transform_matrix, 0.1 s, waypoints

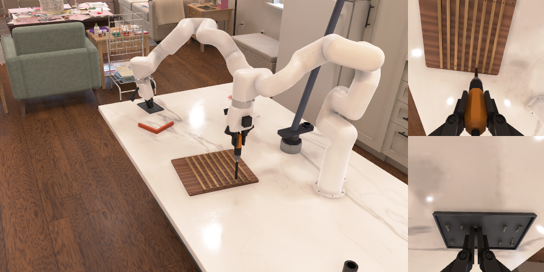R 454 -703 791, -23 -2 -97, 17 -98 -2, 4. L 384 123 969, 1 0 -100, -100 0 -1, 27. Camera 1141 1253 1740, -41 -77 -49, -89 46 2
right matrix: 0.958 0.172 -0.228 0.454 0.171 -0.985 -0.021 -0.703 -0.228 -0.019 -0.973 0.791; gripper: 0.004
left matrix: -0.002 -1.000 0.007 0.384 -1.000 0.002 0.000 0.123 0.000 -0.007 -1.000 0.969; gripper: 0.027

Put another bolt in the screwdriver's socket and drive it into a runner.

right matrix: 0.958 0.172 -0.229 0.454 0.172 -0.985 -0.019 -0.703 -0.229 -0.021 -0.973 0.790; gripper: 0.000
left matrix: -0.014 -1.000 0.012 0.382 -1.000 0.014 -0.002 0.123 0.002 -0.012 -1.000 0.965; gripper: 0.001
